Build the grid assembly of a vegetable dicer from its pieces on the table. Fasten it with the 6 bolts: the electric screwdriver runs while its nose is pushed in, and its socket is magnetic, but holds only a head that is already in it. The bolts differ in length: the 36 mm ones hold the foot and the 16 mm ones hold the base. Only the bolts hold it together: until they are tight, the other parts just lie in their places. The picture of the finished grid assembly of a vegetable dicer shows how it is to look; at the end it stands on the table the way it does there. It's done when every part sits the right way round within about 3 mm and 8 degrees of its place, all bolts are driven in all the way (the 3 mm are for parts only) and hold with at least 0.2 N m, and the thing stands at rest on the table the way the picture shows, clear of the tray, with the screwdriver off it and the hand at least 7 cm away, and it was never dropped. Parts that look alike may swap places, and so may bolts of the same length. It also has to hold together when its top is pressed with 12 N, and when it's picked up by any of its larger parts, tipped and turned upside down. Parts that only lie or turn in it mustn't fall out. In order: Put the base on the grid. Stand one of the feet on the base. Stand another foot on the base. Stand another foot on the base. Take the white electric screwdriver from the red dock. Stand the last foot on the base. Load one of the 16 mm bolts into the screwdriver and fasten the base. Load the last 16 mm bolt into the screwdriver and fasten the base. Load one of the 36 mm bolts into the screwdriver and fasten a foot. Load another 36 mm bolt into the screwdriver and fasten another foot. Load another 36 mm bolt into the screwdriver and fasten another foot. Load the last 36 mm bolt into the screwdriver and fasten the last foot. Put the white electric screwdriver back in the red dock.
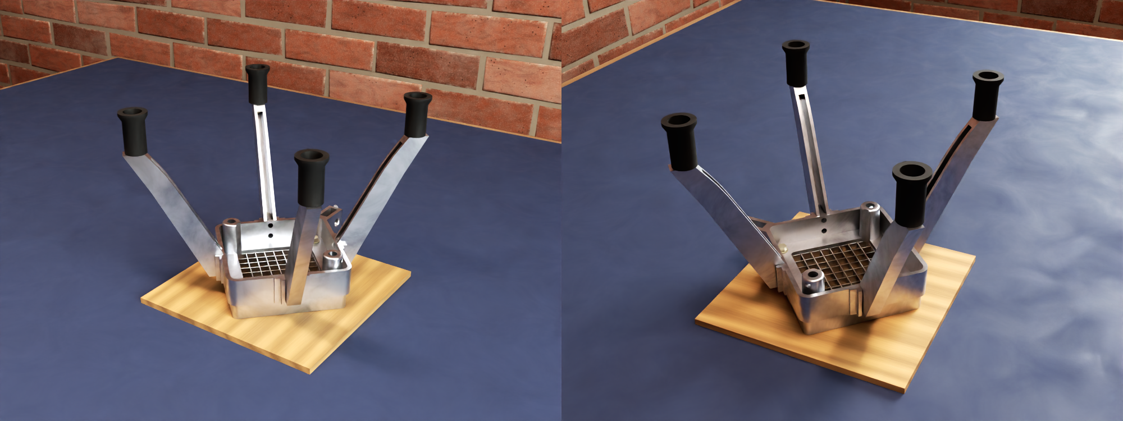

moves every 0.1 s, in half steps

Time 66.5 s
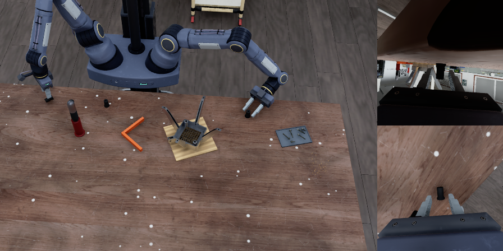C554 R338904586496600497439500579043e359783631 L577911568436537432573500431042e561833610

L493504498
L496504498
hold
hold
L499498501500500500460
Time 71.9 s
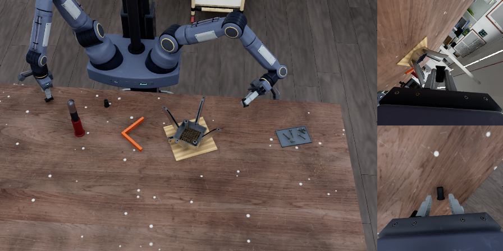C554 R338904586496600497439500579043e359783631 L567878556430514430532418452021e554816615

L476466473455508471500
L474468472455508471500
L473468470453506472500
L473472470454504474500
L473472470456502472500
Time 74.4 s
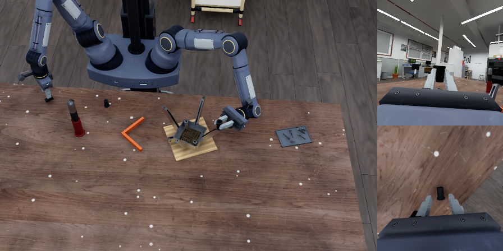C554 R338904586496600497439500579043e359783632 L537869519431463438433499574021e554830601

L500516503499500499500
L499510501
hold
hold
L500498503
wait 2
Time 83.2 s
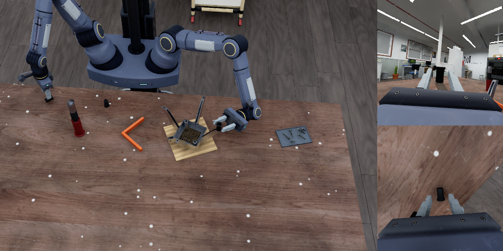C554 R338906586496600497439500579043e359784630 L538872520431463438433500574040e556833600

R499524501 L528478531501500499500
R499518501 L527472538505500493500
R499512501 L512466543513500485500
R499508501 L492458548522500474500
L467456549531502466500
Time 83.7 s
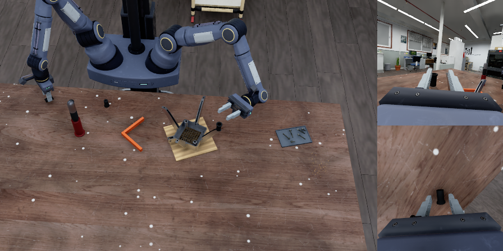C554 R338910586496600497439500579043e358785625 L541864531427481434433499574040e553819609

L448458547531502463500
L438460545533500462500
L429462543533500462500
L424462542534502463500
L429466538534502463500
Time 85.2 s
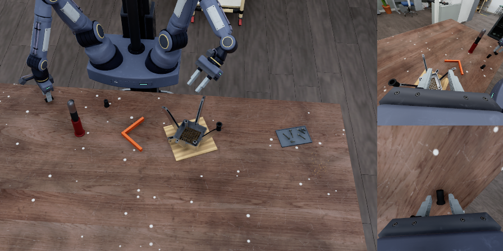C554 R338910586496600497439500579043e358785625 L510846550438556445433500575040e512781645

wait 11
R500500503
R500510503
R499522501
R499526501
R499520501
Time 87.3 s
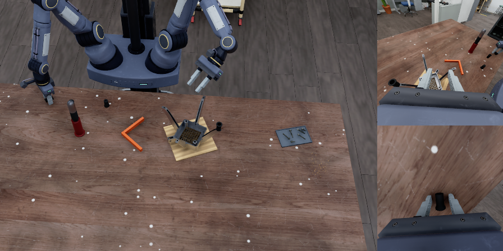C554 R337916586496600497439500579043e357788619 L510846550438556445433500575040e512781645

R500498500499500501460
R501500501500500500460
R500500503
hold
R499498501500500500473
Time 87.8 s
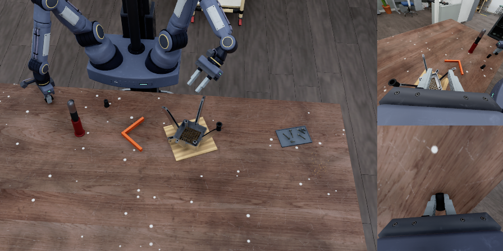C554 R337916586496600497439500579019e357788619 L510846550438556445433500575040e512781645

hold
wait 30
R501498501
R501488501
R500472503
R501452501
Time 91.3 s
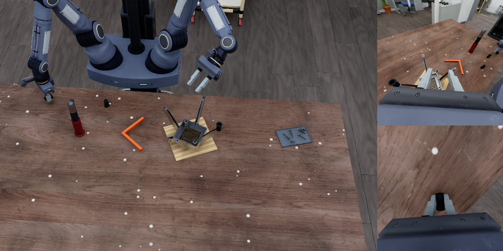C554 R337913586496600497439500579019e358786621 L510846550438556445433500575040e512781645

R507436499500502497500
R530426494499504490500
R554422488498508480500
R577422484500512473500
R592432479500514467500
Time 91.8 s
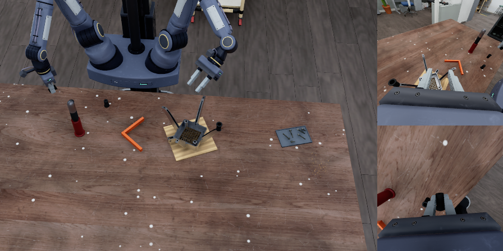C554 R350893583510599496446509584019e359782640 L510846550438556445433500575040e512781645

R602440475502516463500
R603446474503514465500
R606452474504514466500
R610456473504514466500
R609462474503514468500
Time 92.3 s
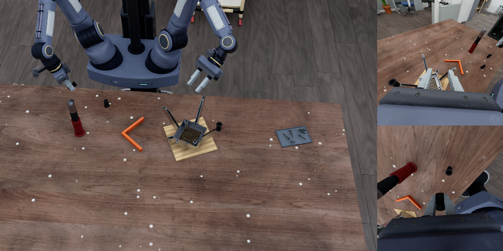C554 R377880576539592495462520590019e359782644 L510846550438556445433500575040e512781645

R610464473503514468500
R613466470504512466500
R613468470507512466500
R610472473507512466500
R613472473506512468500
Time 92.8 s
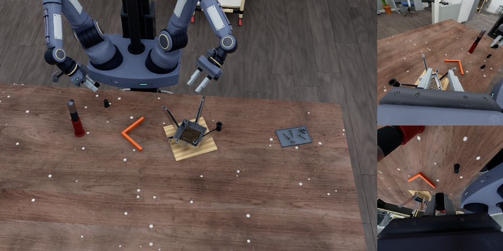C554 R404872569561579495477524594019e361782637 L510846550438556445433500575040e512781645

R612474471507512469500e526498454
R612476471509510468500
R612478471510510466500
R610480470510510466500
R606482471509510468500
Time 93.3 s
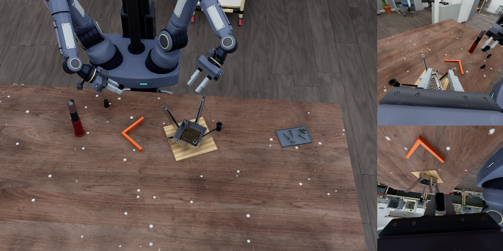C554 R436865560582557495493519598019e368782623 L510846550438556445433500574040e512781645

R609484471511508468500
R607488472511508468500
R607492472513508467500
R609494471513508464500e545536421
R606498471514506462500
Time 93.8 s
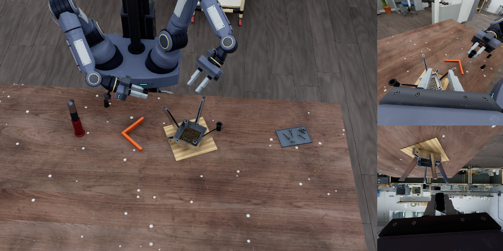C554 R465862553595531495503508600019e378788605 L510846550438556445433500574040e512781645

R600510473513504467500
R588522474511504474500
R565532482509504481500
R534536490
R510534496502502496500
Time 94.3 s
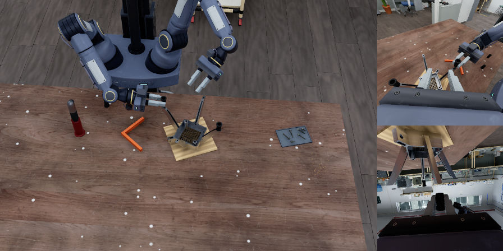C554 R482868548599514495505500600019e387800588 L510846550438556445433500575040e512781645

R503528500
R500518500
R499510501
R496506501
hold
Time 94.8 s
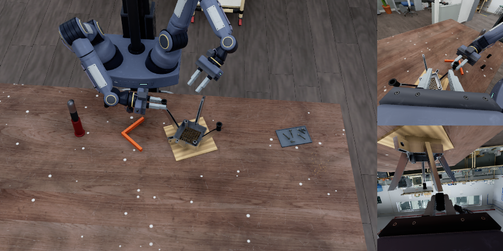C554 R482872548599514494506500600019e388803585 L510846550438556445433500575040e512781645

R499500501
hold
hold
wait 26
R497502503
R499506501
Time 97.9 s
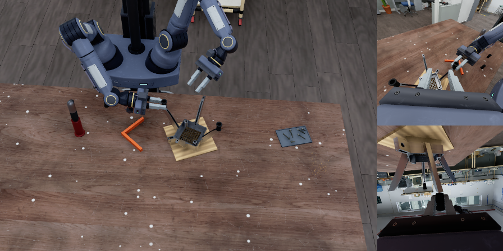C554 R482872548599514495506500600019e388804585 L510846550438556445433500575040e512781645

R499508501
R499506501
R497502503499500501500
hold
hold
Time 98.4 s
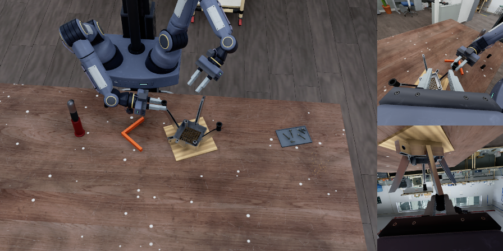C554 R482874548599514494506500600019e389804584 L510846550438556445433500575040e512781645

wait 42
R500498503500500500521
hold
hold
hold
hold
hold
hold
hold
R496498501 L497498503500500500505
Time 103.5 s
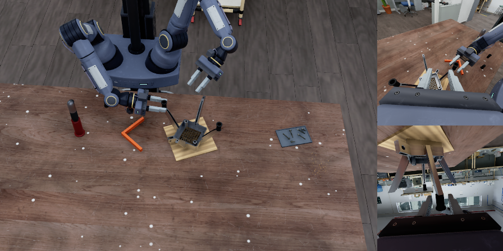C554 R482874548599514495506500600040e389804584 L510846550438556445433500575040e512781645

R486492502 L484502504503500500500
R473486503500500500514 L466504507507500502500
R459478505 L446508512518500505500
R447474505497500503500e476474527 L429514514531502510497
R435476500491498514500 L419516515542502513500
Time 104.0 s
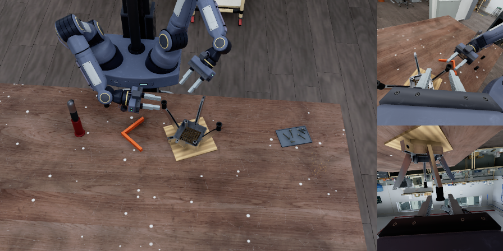C554 R474870548599515494506501600044e384800589 L500848552436560453434487574045e512781646

R426480499483496526500 L419516515549500512507
R421482496476492536500 L417516516553498511500
R418484496473490541500 L413516517555498510500
R420486495474488543500 L416518517552498507500
R417486495475486544500 L416520517552498504500
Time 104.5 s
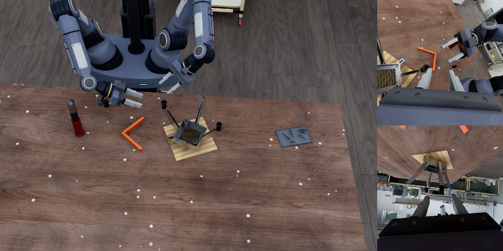C554 R454866547590544495495522598054e378789605 L478853555430570484436449558042e517783637

R415486493477484543500 L417520516552498501500
R411486492477482543500 L416520517554496500500
R410488493480480543500 L416522517553496495500
R411488494482478543500 L416524517551496494500
R411488492484476545500 L416528517551496491500
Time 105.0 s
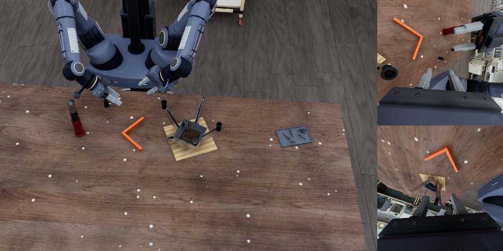C554 R431863545567574496469533589054e376784616 L456859559432571516433430526042e520787618

R407488490484474545500 L417530519552496488500
R410488490487472542500 L421532520550496487500
R408486492488472543500e513498505 L421534523550498484500
R413486493491472543500 L427538521549498480500
R413486493491470543500 L427542521549498480500
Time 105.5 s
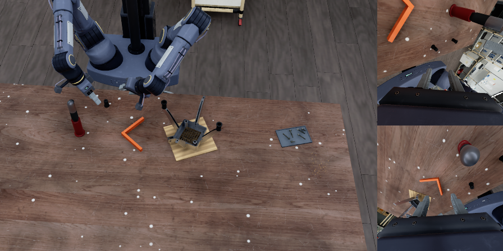C554 R406859542535594498438525574054e377783618 L435869564441566548423437492042e511796593

R417486492494470541500 L431544519546500477500
R422486492498472540500 L435546521545500475500
R434488496500476533500 L441550521545502472500
R445488496500480524500 L447556522544502471500
R459490497501488516500 L451562523541504468500
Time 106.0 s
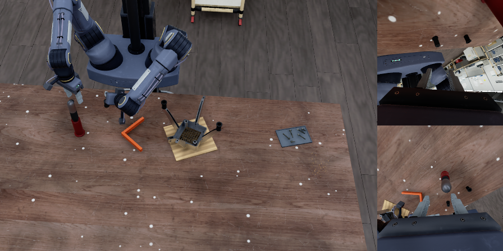C554 R388856540507600500419506558054e378783617 L419880569455554571411462473042e492811573

R473494500501494510500 L458564525538506468500
R483496499 L466572525535506470500
R489496499 L476574524528504474500
L485570522518504481500
R500498503 L491554517509502492500
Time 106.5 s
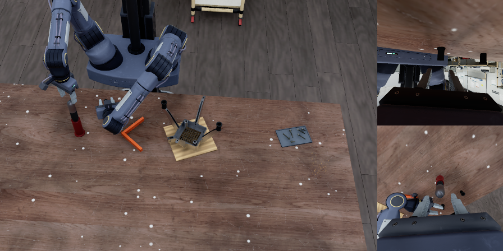C554 R382855540501600500416500555054e378783617 L410899575472538588404497471042e474831563

L495536513503500497500
L498522513
L498512510
L498506507
hold
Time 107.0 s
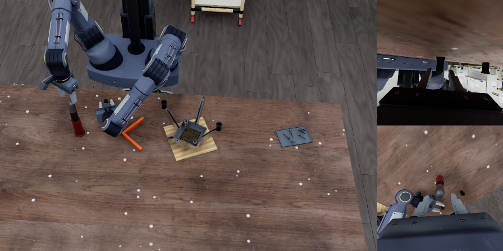C554 R382855540501600500416500555054e378783617 L409906578473537589404500471042e472835562

hold
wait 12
L501502504
L499510511
L498516518
L498518518
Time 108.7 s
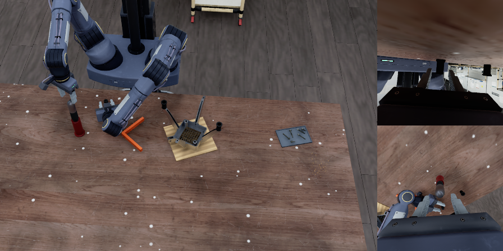C554 R382855540501600500416500555054e378783617 L408909580473537589404500471042e472835562

L497516514
L497512511
L498508510
L500504508
L501502504
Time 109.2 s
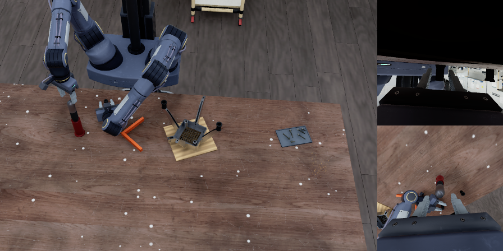C554 R382855540501600500416500555054e378783617 L407912582473537589404500471042e471837562

hold
L501500501500500500460
L501498501500500500460
L500498503499500501460
hold
L501500501500500500462
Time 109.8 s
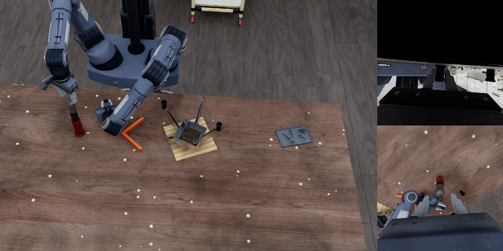C554 R382855540501600500416500555054e378783617 L407912583473537589404499471020e471837562

hold
hold
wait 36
L501494501
L501478501
L501462501497500497500
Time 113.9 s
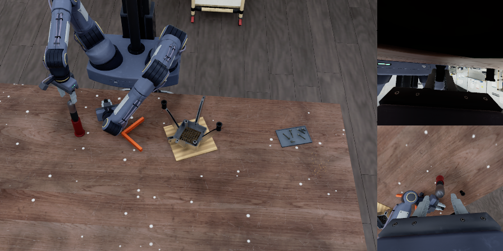C554 R382855540501600500416500555054e378783617 L408911582473537589404500471019e471836562

R503498503499500501500 L506454503498502489500
L513464505495502477500
L521484505492504464500
L528500504488506454500
L532512503487506450500
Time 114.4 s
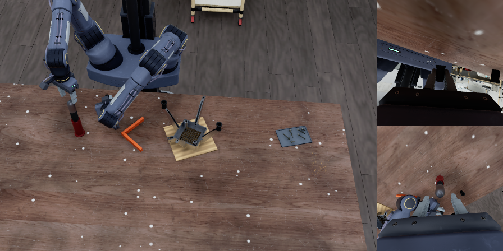C554 R382855540500600500416500555054e378783617 L411904583486548587406522473019e467825567

L537514502485506448500
L541512498484506450500
L544508492482506451500
L547506489481506450500
L549504488480506451500
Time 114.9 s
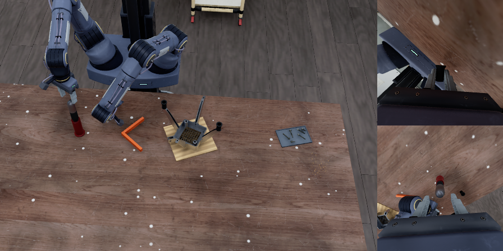C554 R382855540500600500416500555054e378783617 L422907581515560578424558471019e457820574

L552502485478506452500
L553500481478506452500
L553496478475508452500
L552492474474508453500
R500498503 L552488474472508455500
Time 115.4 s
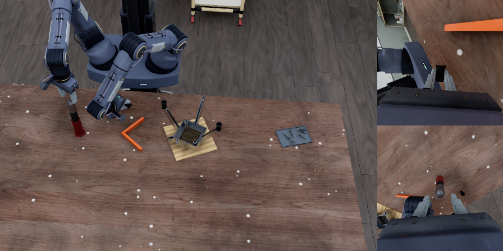C554 R382855540500600500416500555054e378783617 L434907576544562565449577461019e447817581

L552486471472510455500
L552482468471510456500
L550478465469510458500e471504518
L548476464469512458500
L547474463468512459500
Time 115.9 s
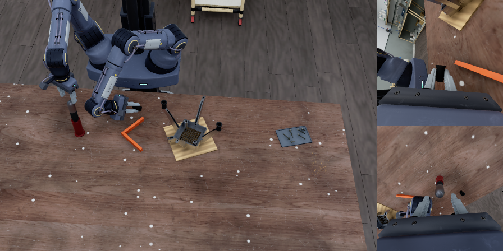C554 R382855540500600500416500555054e378783617 L449902566575552542480578440019e439817587

L546470461468512462500
L543464461466514460500
L539462459466516460500
L537458458465518462500
L535458458465518464500
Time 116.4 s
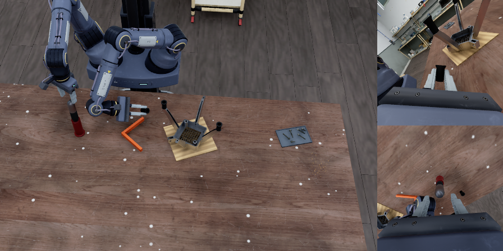C554 R382855540500600500416500555054e378783617 L459894556592533521495562422019e431820594

L529454457465520464500
L525450459465520464500
L520450460465522467500
L516448458465524467500
L512446459465524467500
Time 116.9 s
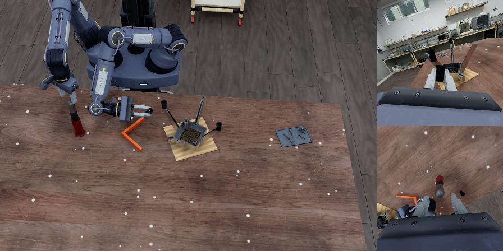C554 R382855540500600500416500555054e378783617 L465880544600502494494533406019e423824601

L509444459463526469500
L505444463465526470500
L502442463465528470500
L508444458469528472500
L528450447477522478500
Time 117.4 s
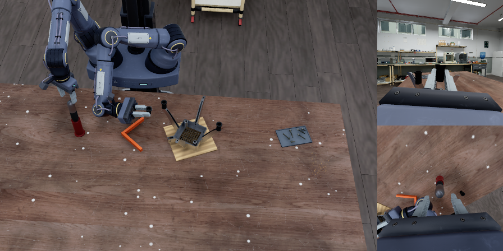C554 R382855540500600500416500555054e378783617 L467866532592470475475506403019e417831606

L551462437484516485500
L573478431
L582492430e537510434
L588500430
L584510434
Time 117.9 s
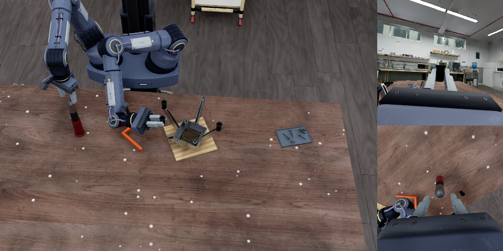C554 R382855540500600500416500555054e378783617 L484860514588462471469500405019e423835593

L576520441
L562532452
L540538472
L519536491
L506530500
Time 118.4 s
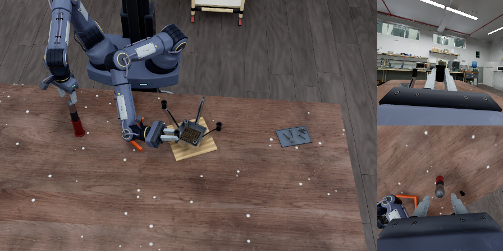C554 R382855540500600500416500555054e378783617 L497868504588462471469501405019e430842582

L501520501
L501512501
L503506503
L503502503
hold
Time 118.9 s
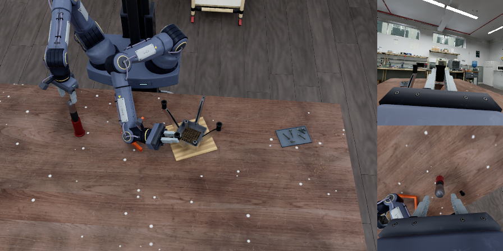C554 R382855540500600500416500555054e378783617 L497872504588463471469501405019e430845581

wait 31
L501500501
L501502501
L501506501
L503506503499500501500
L504504502
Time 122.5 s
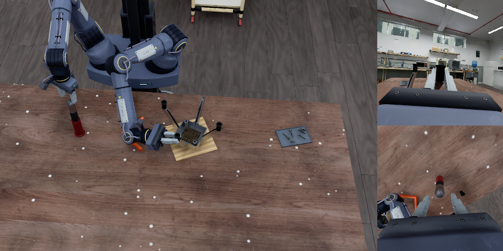C554 R382855540500600500416500555054e378783617 L497873504588463471469500405019e430845581

hold
L501500501
hold
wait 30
L501500501499500499521
hold
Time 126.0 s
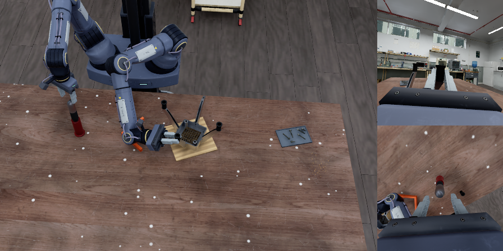C554 R382855540500600500416500555054e378783617 L497873504588462471469500405019e430846580

L501498501500500500500
hold
hold
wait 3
R501502501 L496496504
R501510501 L481488509
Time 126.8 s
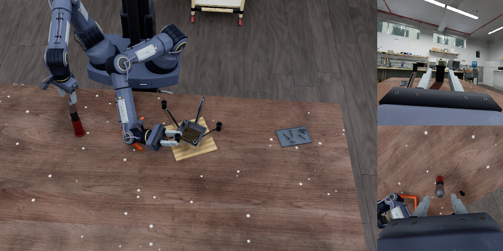C554 R382855540500600500416500555054e378783617 L497873504588463471469500405040e430846581

R501516501 L467480514500500503500
R501514501 L458472519501500504500
R503510503 L460464528505500514500
R503508503 L475456541510500532500
L495448554514500545500
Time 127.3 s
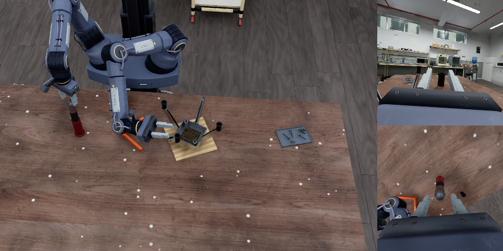C554 R382859540500600500416500555054e378783616 L488865510592474470469500405040e427832590

R501500501 L514444560516500553500
L528448561516500553500
L537448561517498552500
L541450563517498552500
L542452561517500552500
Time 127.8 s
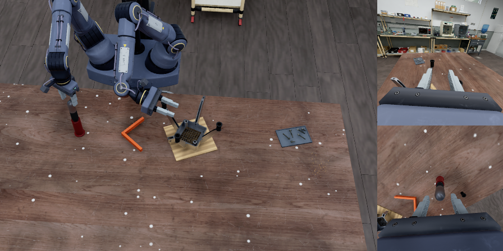C554 R382859540500600500416500555054e378783616 L494851526592524469469500405040e447794610

L537458556515500546500
L532464547512498540500
L523472534510498529500
L515478522505498517500
L509484516502500509500
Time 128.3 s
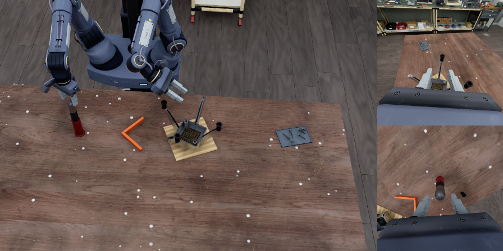C554 R382859540500600500416500555054e378783616 L501843536580554474469500405040e472781622

L506488513501500504500
L505492509
hold
hold
L500498503
hold
